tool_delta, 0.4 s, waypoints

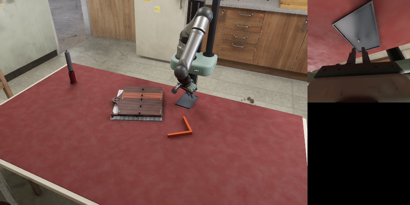R 232 810 1211, 36 88 31, -65 0 76, 17. Base. Camera 1616, 0 58 81, 100 0 0

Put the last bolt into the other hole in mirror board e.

R509502499506460508500 B500500500
